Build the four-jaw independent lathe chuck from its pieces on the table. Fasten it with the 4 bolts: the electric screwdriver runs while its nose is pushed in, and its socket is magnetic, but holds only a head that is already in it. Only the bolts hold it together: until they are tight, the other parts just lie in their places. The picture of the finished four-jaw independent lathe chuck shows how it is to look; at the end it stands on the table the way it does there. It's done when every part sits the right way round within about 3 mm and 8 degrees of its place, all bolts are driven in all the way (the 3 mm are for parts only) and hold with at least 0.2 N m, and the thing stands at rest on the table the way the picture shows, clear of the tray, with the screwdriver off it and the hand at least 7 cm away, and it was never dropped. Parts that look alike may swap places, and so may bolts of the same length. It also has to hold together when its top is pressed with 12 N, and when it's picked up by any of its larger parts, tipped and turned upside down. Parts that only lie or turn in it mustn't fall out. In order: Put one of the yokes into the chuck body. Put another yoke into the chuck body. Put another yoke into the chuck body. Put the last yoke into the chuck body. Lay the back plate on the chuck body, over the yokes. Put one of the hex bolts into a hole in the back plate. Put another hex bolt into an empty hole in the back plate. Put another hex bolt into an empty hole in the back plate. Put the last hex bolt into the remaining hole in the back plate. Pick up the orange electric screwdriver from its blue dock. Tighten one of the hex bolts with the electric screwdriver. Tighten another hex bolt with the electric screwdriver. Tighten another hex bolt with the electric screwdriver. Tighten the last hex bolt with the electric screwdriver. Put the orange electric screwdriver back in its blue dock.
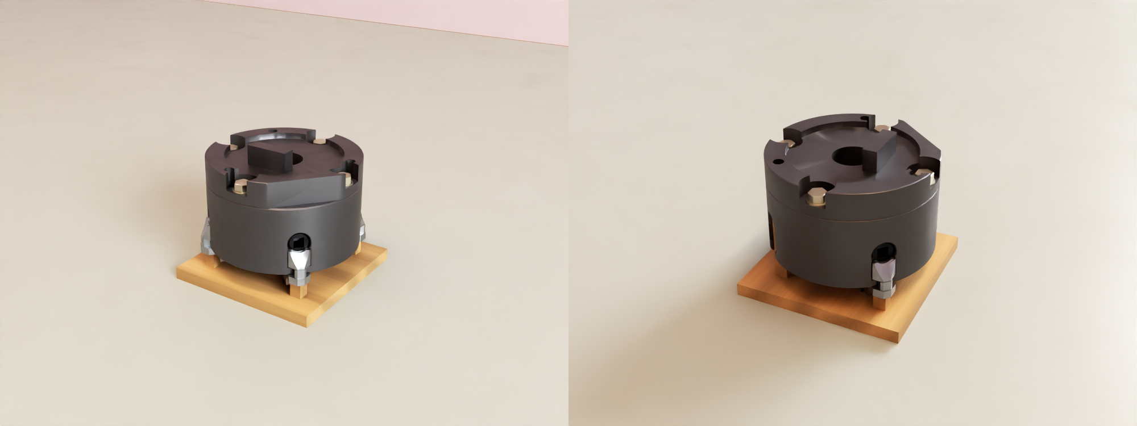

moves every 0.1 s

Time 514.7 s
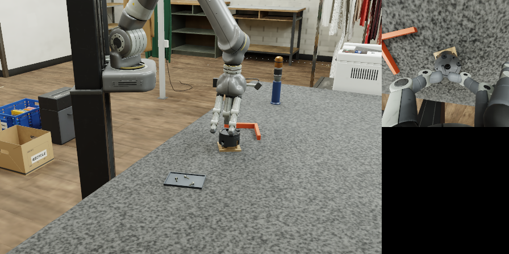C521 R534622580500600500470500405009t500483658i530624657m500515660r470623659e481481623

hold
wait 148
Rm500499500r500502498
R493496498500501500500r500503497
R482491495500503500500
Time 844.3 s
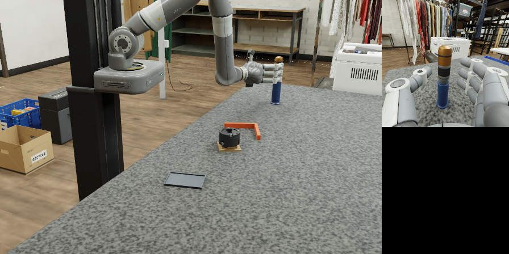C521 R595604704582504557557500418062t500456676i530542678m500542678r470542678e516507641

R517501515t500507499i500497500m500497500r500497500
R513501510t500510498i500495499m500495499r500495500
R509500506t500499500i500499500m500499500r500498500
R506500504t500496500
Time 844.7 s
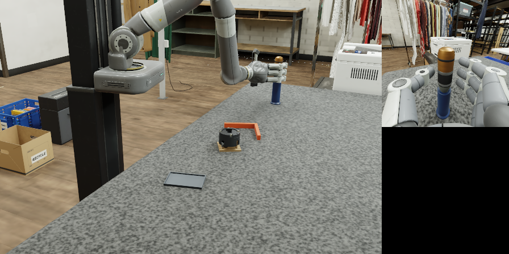C521 R600604708582504557557500418055t500461675i530539678m500539678r470539678e518509644

R503500502
hold
R500500500
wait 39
R500499499
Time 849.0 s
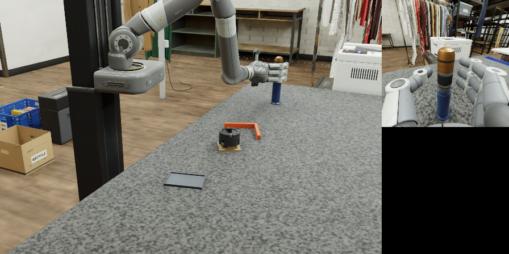C521 R600604709582504557557500418060t500457675i530540678m500540678r470540678e518509644

R499499498
Rt500505500i500495500m500495500r500495500
hold
Ri500495500m500495500
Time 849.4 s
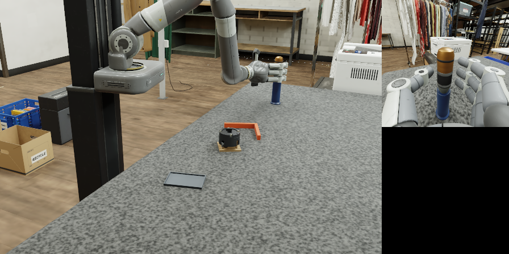C521 R600604708582504557557500418052t500460676i530536678m500536678r470536678e518509644

Rt500504500i500495500m500495500r500495500
Rt500504500i500495500m500495500r500495500
Rt500504500i500495500m500495500
Rt500504500i500495500m500495500r500496500
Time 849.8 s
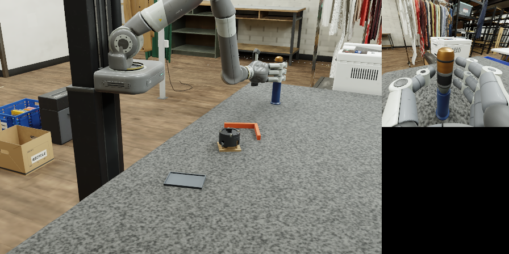C521 R600604708582504557557500418044t500464676i530531678m500531678r470532678e518509644

Rt500504500i500495500m500495500r500496500
Rt500504500i500495500m500495500r500496500
Rt500504500i500495500m500495500r500496500
Rt500504500i500495500m500495500r500496500
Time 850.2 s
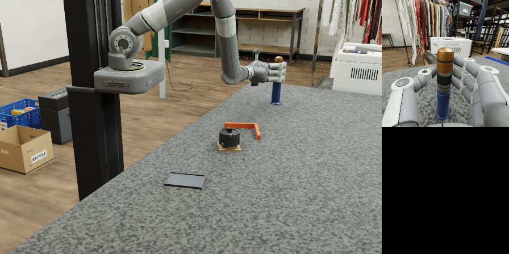C521 R600604708582504557557500418035t500468676i530526678m500526678r470527678e518509644

Rt500499500i500499500m500500499r500496500
Rt500504499i500498499m500498499r500499500
Rt500513496i500494498m500493498r500495498
Rt500521493i500490497m500489497r500491497
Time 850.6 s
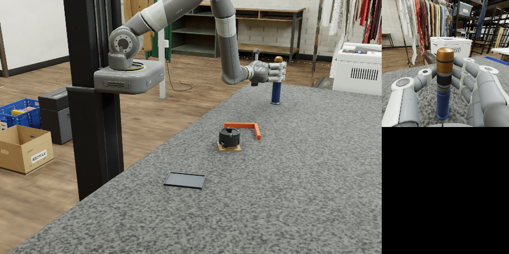C521 R600604708582504557557500418033t500469675i530525678m500525678r470526678e518509644

Rt500522493i500489497m500488497r500490497
R499494499t500521493i500488497r500489497
R499484499m500488497
R500471500m500487496
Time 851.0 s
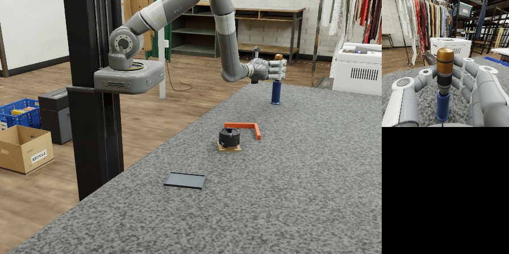C521 R600600708582504557557500418031t500470675i530524678m500525678r470526678e516506644

R500460500i500488496e475469505
R500455500
R499455501
R500461500
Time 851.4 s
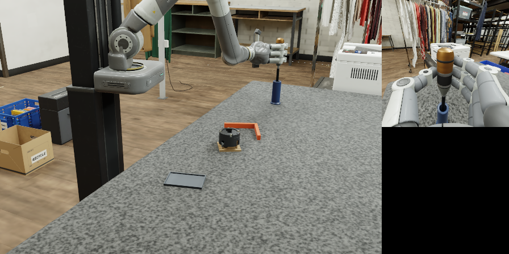C521 R600581708582504557557500418031t500470675i530524678m500525678r470526678e504492645

R501469500
R501479500
R500490500
hold
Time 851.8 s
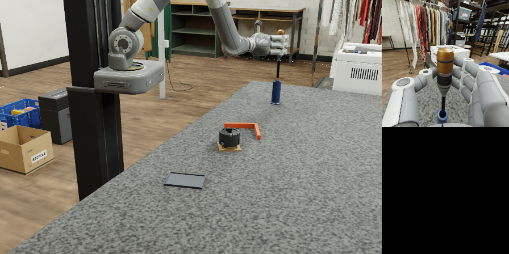C521 R600574708582505557557500418031t500470675i530524678m500525678r470526678e497487645

hold
hold
hold
hold
hold
hold
hold
hold
Rm500488496
hold
hold
hold
hold
hold
hold
hold
hold
hold
hold
hold
hold
hold
hold
hold
hold
hold
hold
hold
hold
hold
hold
hold
hold
hold
hold
hold
hold
hold
hold
hold
hold
hold
hold
Rr500488496
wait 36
Rm500488497
hold
hold
hold
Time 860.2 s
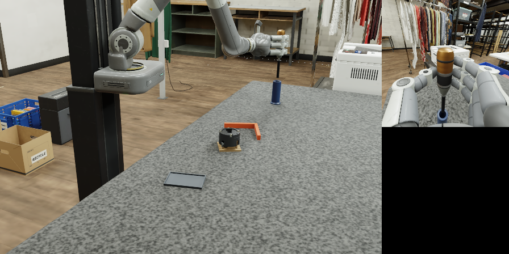C521 R600574708582504557557500418031t500470675i530524678m500525678r470525678e497487645

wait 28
Rm500488496
hold
hold
Rt500520494i500488496
hold
hold
hold
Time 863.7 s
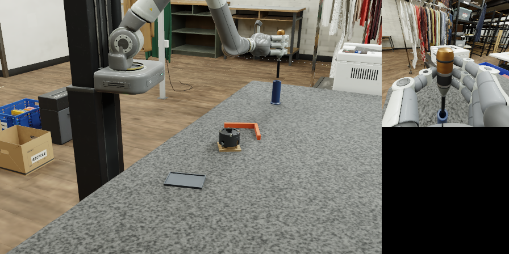C521 R600574708582504557557500418031t500470675i530524678m500524678r470525677e497487645

hold
R500499499
R497496495
R493494488r500489497
R486495475500500501500
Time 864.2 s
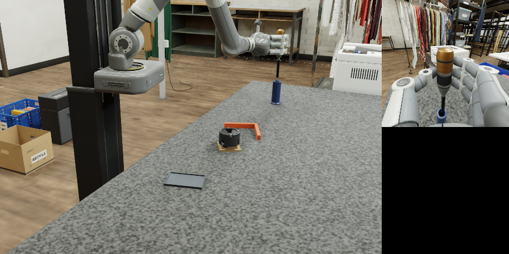C521 R599573706582504557557500418031t500470675i530524678m500524678r470525677e495485644

R480499463e485489488
R478502457500500501500m500489497
R477504457500500501500
R478504457500500501500
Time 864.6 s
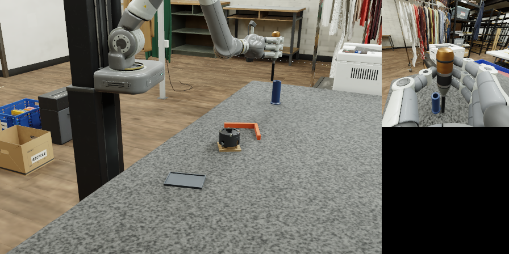C521 R590574688583506556556501417031t500470675i530524678m500524678r470525678e489481638

R479504458
R478503457501500501500
R477503455501500502500e488495486
R476502454
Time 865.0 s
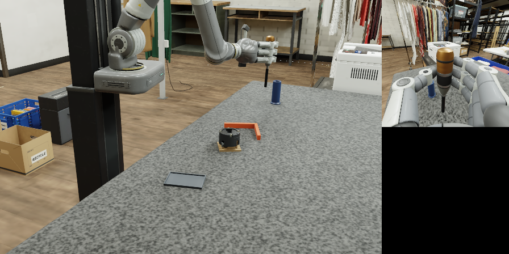C521 R580575669583508556556503417031t500470675i530524678m500524678r470525678e484479630

R476502455500499501500
R476503455
R475502456500500501500
R475502456500500502500
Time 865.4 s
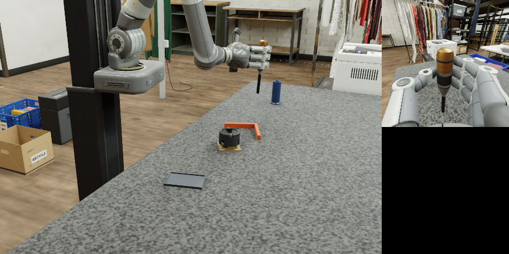C521 R570576651582509556556504417031t500470675i530524678m500524678r470525678e478478623

R476503456
R477503455500500501500e494503484
R476503455500500501500
R476503456500499501500
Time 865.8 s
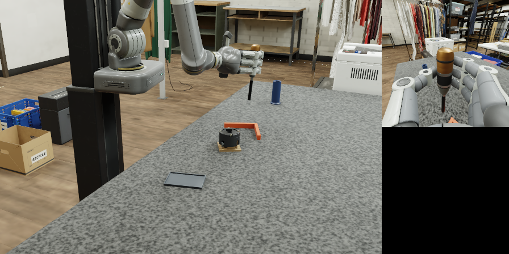C521 R558578629582511556556505417031t500470675i530524678m500524678r470525678e474478616

R476503454500499502500
R476503454
R475503457500500501500
R477503459
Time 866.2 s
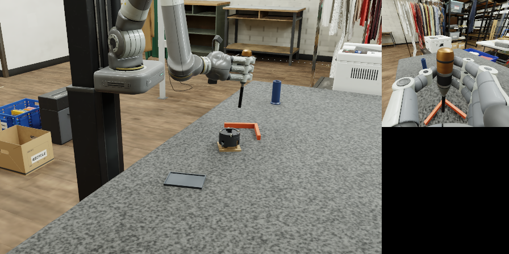C521 R547579610582513556556506417031t500470675i530524678m500524678r470525678e471481607

R480503459500500501500e498508482
R480503458500500502500
R478503456
R476504455500500501500
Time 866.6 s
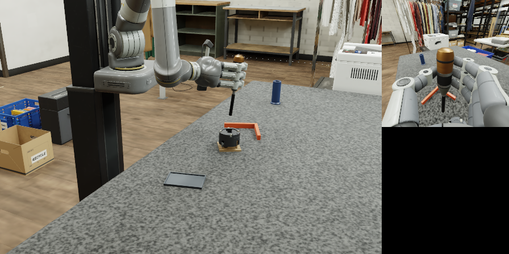C521 R537581591581515556556507417031t500470675i530524678m500524678r470525678e469484598

R476506458
R483508471500500501500
R492509486
R498507496
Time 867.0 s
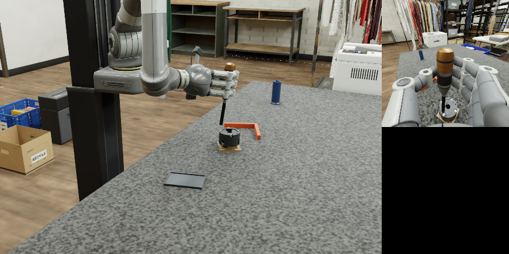C521 R529585577581516556556508417031t500470675i530524678m500524678r470525678e467489589

hold
hold
hold
hold
hold
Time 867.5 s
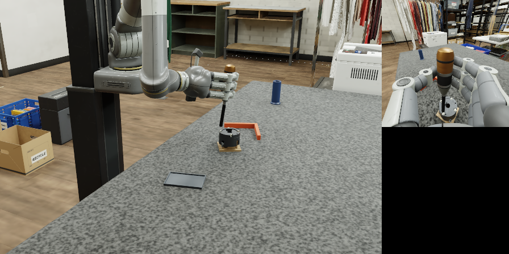C521 R530585577581516556556508417031t500470675i530524678m500524678r470525678e467490589

hold
R500499500
hold
hold
hold
hold
hold
hold
hold
hold
hold
hold
hold
hold
Rt500520493
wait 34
Rr500488496
hold
hold
hold
hold
hold
hold
hold
hold
hold
hold
hold
hold
hold
R500501500
R500505500
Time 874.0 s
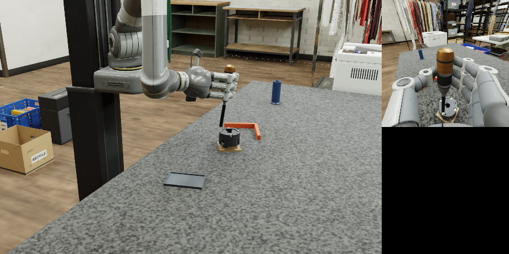C521 R530586577581516556556508417031t500470675i530524678m500524678r470525677e467490589

R501508499
R501510499
R501508499
R501504500
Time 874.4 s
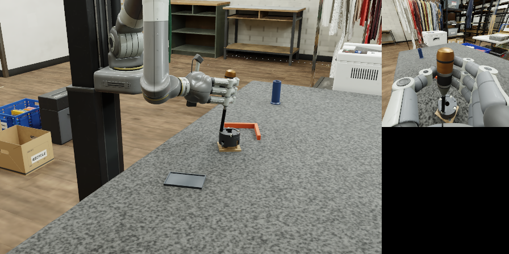C521 R530590577581515556556508417031t500470675i530524678m500524678r470525677e469493586

R499502500
Rr500489496
R497501500e503502500
R497501500
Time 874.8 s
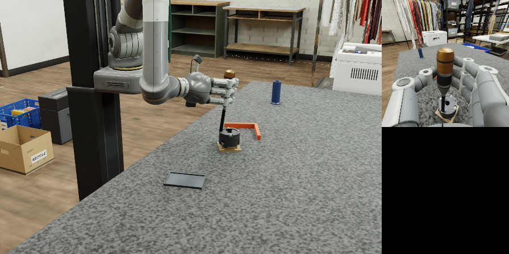C521 R529590577581515556556508417031t500470675i530524678m500524678r470525677e469493586

R497501500
R496501500
R495501500
R494501500500500499500
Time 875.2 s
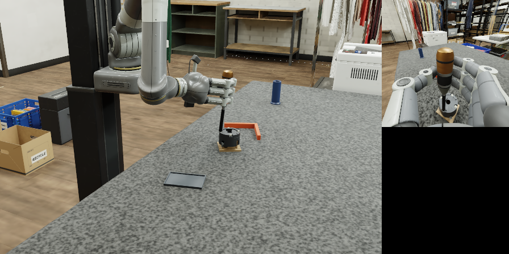C521 R528590577581515556556507417031t500470675i530523677m500524678r470526677e469493586

R492501500501500497500r500488496
R491501499501500494500
R492501499500500493500i500490497
R495501500500500495500
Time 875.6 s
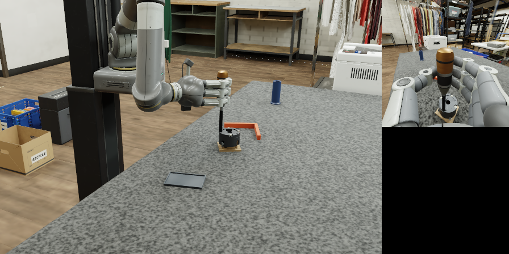C521 R525591577583507556556502417031t500470675i530523677m500524678r470526677e467496581

hold
R501500501
R501500501500499500500
R501500500
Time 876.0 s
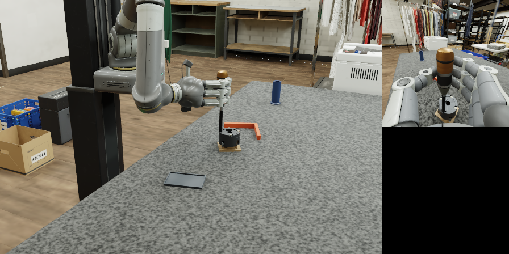C521 R525591577582506557557502418031t500470675i530524678m500524678r470525677e466497580

hold
hold
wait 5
R500501500
R499503500
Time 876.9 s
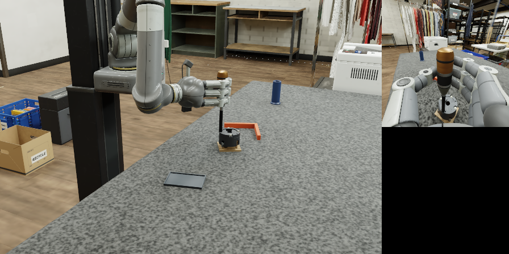C521 R525591577582506557557502418031t500470675i530524678m500524678r470525677e467497580

R499504500
R500504500
R500504500
hold
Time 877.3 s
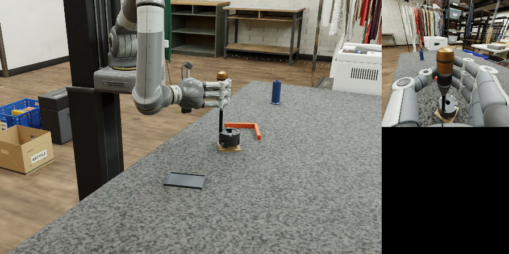C521 R525592577582506557557501418031t500470675i530524678m500524678r470525677e467498579

hold
hold
hold
R500502500
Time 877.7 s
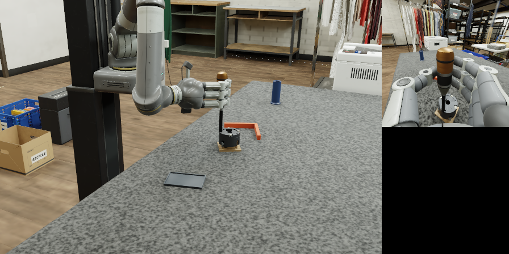C521 R525592577582506557557501418031t500470675i530524678m500524678r470525677e467498579

R500503500
hold
hold
hold
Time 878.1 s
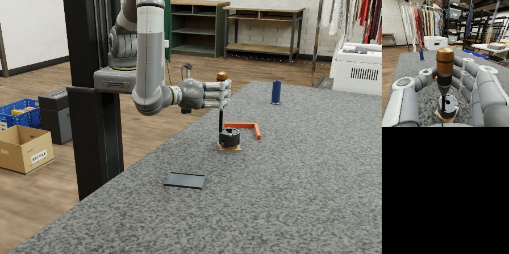C521 R525592577582506557557501418031t500470675i530524678m500524678r470525677e467498579

R500502500
hold
R500503500
hold
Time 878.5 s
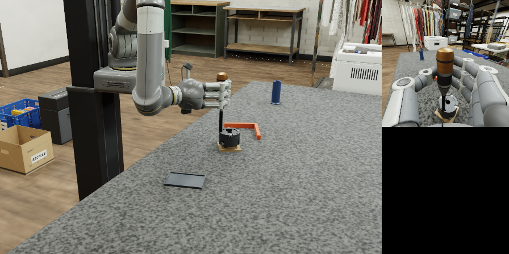C521 R525592577582506557557501418031t500470675i530524678m500524678r470525677e467499579

hold
R501503500
hold
Rr500489497
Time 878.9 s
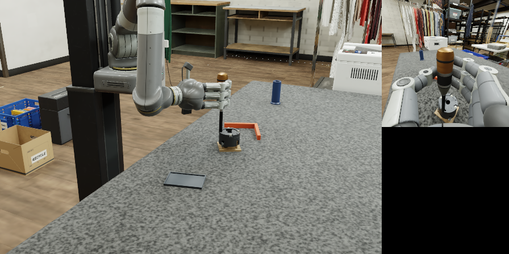C521 R525593577582506557557501418031t500470675i530524678m500524678r470525677e467499579

hold
hold
hold
hold
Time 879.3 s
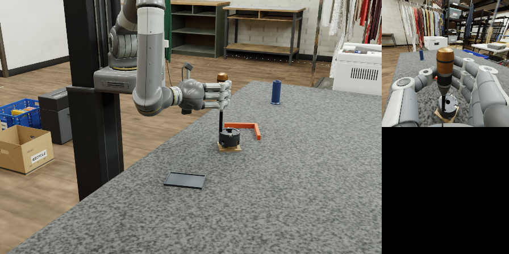C521 R525593577582506557557502418031t500470675i530524678m500524678r470525677e467499579

hold
R500502499i500488496m500487496r500487496
Rt500518494
hold
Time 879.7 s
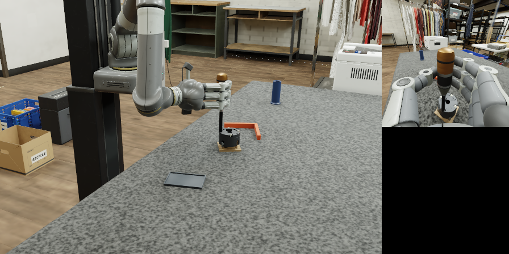C521 R525593577582506557557501418031t500471675i530524678m500525678r470526678e467499579

Rt500519494r500488496
hold
hold
hold
hold
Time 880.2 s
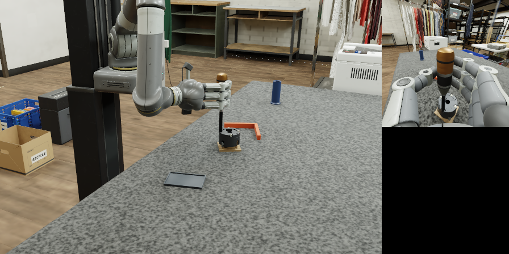C521 R525593577582506557557501418031t500471675i530524678m500525678r470525677e467499579

hold
hold
hold
hold
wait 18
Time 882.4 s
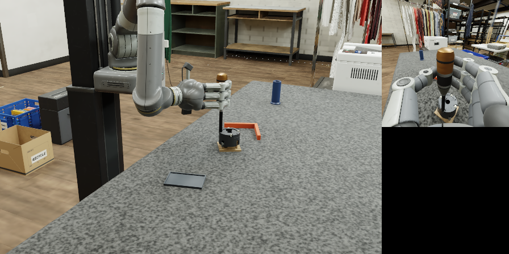C521 R525593577582506557557501418031t500471675i530524678m500524678r470525677e467499579

hold
Rm500487496
hold
hold
hold
hold
hold
Rr500489497
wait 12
R500500500
R500497500
R500493501
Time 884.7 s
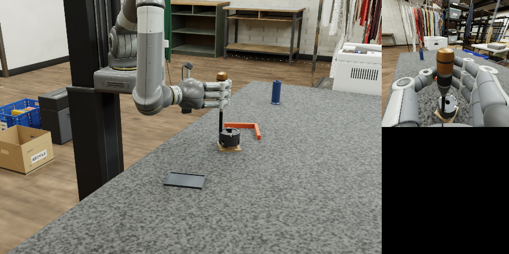C521 R525592577582506557557502418031t500471675i530524678m500524678r470525677e467498579

R500488500
R505484500500500498500
R514486500500500495500
R521492501501500493500
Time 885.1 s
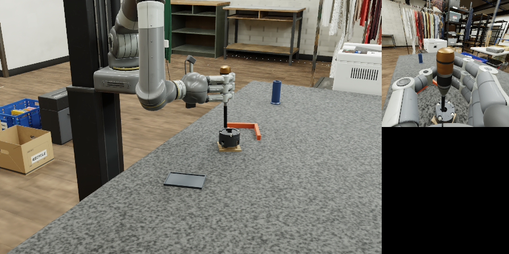C521 R529586577582502557557499418031t500470675i530524678m500524678r470525677e466496581

R523496501501500492500
R518497501501501493500
R509499501
R502500501500500499500
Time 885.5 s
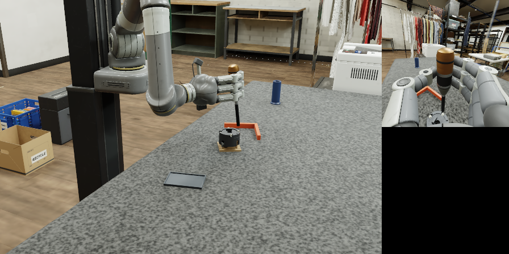C521 R535585577582495556556496417031t500470675i530524678m500524678r470525677e467499579

R500499500
R500499500i500489497
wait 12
Rm500487495
hold
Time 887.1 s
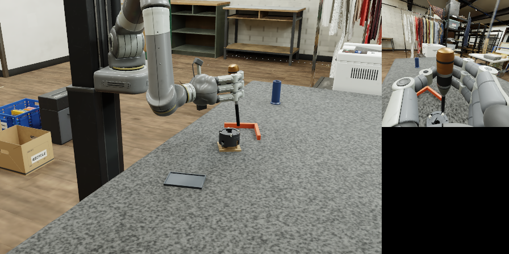C521 R535585577582495557556495418031t500470675i530524678m500524678r470525677e467499579

hold
hold
hold
hold
hold
hold
hold
Ri500490497
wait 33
R500500500
R499503500e505503500
